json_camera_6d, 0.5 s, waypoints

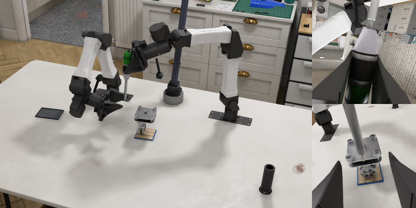R -141 -12 1880, 95 32 -6, -22 51 -83, 75. L -118 -139 1796, -94 33 9, 11 55 -83, 36. Camera 1150, 2 -85 -53
{"right": {"position": [-0.141, -0.012, 1.880], "rotation": [0.233, -0.801, -0.552, -0.224, 0.508, -0.832], "gripper": 0.075}, "left": {"position": [-0.118, -0.139, 1.796], "rotation": [0.321, 0.770, 0.551, 0.107, 0.548, -0.829], "gripper": 0.036}}

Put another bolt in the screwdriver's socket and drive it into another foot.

{"right": {"position": [-0.141, -0.012, 1.881], "rotation": [0.233, -0.800, -0.553, -0.224, 0.509, -0.831], "gripper": 0.075}, "left": {"position": [-0.055, -0.102, 1.772], "rotation": [0.421, 0.668, 0.613, 0.340, 0.510, -0.790], "gripper": 0.026}}
